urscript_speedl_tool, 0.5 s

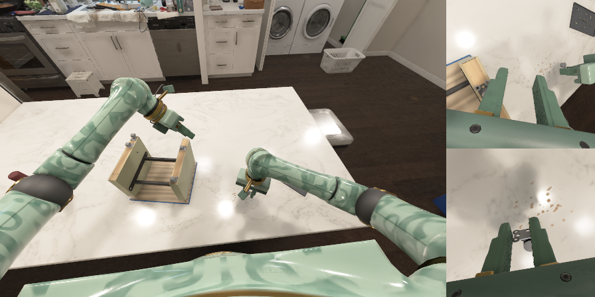R 100 611 244, -6 100 -6, -93 -3 36, 22. L -126 418 385, 53 84 10, 69 -36 -63, 31. Base. Camera 679, 0 79 61, 100 0 0

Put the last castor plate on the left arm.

speedl(in_tool([-0.059, 0.098, -0.097, -0.45, -0.73, -1.13]), a=5) # right
rq_move(254) # right
speedl(in_tool([0.046, 0.115, 0.115, -0.35, 0.09, 0.30]), a=5) # left
rq_move(183) # left
set_base([0.000, 0.000, 0.000])
